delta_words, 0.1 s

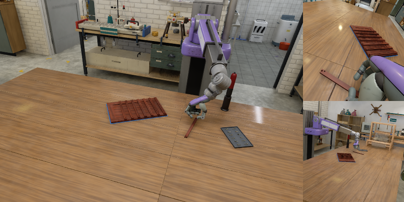R 253 614 854, 0 93 -37, -91 15 38, 5, tips 17 30 104, 18 65 105, 6 36 87, -8 32 78, -18 32 70. Base. Camera 663, 3 52 86, 100 -5 0

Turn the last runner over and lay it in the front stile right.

R left 11 down 8 cw 3 tipleft 1 open 1t500500500i499500500m500501500r500500500l500500500 B500500500
